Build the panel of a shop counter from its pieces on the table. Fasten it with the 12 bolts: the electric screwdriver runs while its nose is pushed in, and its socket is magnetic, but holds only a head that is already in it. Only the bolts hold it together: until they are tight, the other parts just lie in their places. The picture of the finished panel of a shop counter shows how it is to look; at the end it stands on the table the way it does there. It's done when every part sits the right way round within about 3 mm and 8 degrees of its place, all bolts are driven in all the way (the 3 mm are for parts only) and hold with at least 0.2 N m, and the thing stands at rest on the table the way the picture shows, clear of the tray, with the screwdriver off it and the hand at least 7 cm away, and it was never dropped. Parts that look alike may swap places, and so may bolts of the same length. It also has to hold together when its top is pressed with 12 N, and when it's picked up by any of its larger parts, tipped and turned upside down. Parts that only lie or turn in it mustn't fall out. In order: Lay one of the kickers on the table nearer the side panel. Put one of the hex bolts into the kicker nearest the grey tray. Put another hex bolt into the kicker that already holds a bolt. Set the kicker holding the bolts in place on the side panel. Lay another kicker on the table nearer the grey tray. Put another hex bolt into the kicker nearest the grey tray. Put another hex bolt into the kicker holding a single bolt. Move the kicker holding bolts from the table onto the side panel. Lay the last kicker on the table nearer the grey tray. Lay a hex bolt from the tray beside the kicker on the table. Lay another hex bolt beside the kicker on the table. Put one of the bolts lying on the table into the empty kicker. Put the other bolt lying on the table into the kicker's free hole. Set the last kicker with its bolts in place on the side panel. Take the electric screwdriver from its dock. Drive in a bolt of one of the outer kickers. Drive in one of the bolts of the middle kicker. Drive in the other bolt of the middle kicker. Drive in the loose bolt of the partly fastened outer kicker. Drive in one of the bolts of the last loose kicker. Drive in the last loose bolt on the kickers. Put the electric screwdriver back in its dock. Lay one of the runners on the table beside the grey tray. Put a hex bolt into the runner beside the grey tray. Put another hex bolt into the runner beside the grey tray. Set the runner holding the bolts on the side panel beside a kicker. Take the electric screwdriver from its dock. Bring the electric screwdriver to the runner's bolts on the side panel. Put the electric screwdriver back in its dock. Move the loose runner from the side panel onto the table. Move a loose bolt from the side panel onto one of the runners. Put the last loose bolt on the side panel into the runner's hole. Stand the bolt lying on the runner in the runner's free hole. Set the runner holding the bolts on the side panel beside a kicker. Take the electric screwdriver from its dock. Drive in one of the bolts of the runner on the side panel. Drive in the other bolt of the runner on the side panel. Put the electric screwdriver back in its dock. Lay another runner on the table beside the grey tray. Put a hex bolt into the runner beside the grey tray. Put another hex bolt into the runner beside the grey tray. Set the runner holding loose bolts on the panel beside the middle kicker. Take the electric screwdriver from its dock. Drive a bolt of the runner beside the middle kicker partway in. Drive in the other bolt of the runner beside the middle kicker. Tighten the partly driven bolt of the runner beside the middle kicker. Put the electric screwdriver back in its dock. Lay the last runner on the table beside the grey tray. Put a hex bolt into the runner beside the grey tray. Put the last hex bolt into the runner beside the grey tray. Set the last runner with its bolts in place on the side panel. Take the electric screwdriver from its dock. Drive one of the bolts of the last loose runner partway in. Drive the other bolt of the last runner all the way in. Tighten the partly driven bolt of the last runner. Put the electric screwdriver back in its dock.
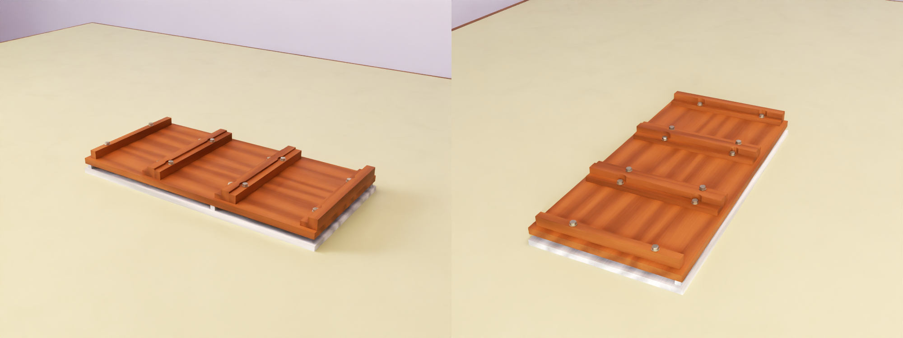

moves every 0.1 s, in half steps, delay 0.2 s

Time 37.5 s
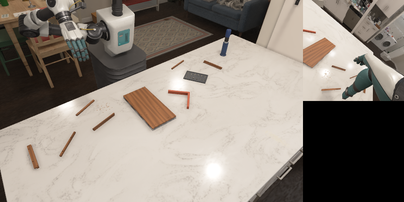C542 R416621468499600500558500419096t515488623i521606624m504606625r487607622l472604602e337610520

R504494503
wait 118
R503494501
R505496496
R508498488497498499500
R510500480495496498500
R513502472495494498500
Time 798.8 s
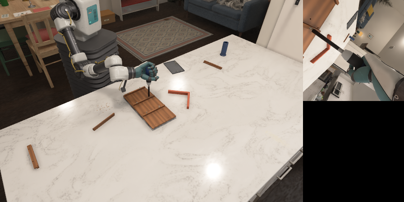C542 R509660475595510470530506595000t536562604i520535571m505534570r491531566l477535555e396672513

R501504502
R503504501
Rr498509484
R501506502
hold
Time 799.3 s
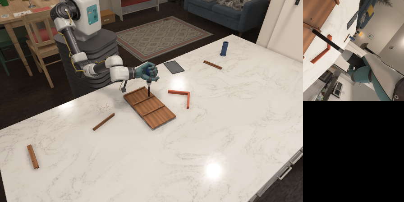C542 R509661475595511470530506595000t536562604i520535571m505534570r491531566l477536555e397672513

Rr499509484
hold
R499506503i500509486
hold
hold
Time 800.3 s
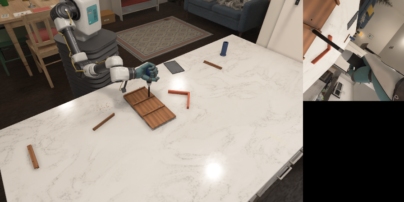C542 R509661475595511470530506595000t535562604i519535571m506534570r491531566l477535555e397672513

Rr500509484l504510498
hold
hold
hold
R498506501r499509484
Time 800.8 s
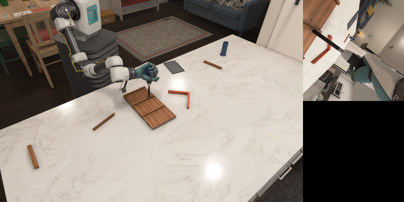C542 R509661476595511470530506595000t535562604i519535571m506534570r491531566l477536555e397672513

hold
hold
R501506502
hold
hold
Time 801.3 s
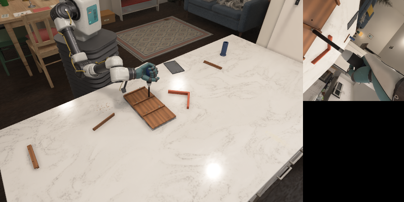C542 R509662475595511470530505595000t535562604i519535571m506534570r491531566l477536555e396672513

hold
R499506503
hold
hold
R498506501
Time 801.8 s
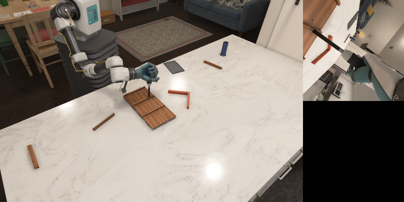C542 R509662475595511470530506595000t535562604i519535571m506534570r491531566l477536555e397672513

hold
hold
R499506503i502509486l504509498
hold
Rm499508486
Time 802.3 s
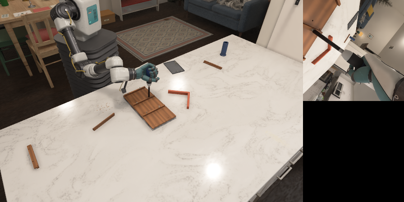C542 R509662475595511470530505595000t535562604i520535571m506534570r491531566l477536555e396672513

R499506503
Ri501509486
hold
R498508501
hold
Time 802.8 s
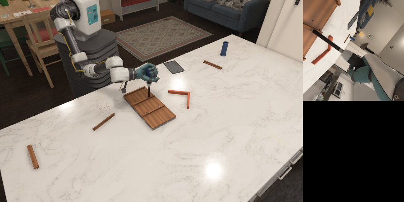C542 R509662476595511470530506595000t536562604i520535571m505534570r491531566l477536555e396672514

R498506501
hold
R501506502
hold
hold
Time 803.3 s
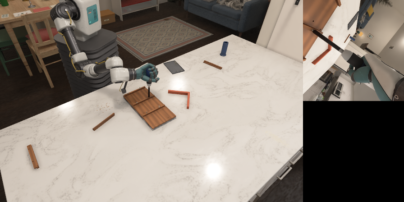C542 R509662475595511470530505595000t536562604i520535571m505534570r491531566l477535555e396672513

hold
hold
hold
hold
R499506503m500508486
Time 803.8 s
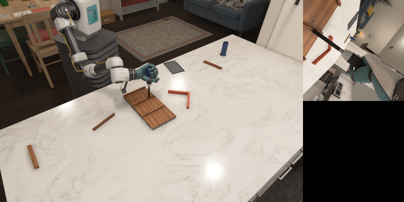C542 R509663475595512470530505595000t536562604i520535571m505534570r491531566l477536555e397672514

hold
hold
hold
hold
hold
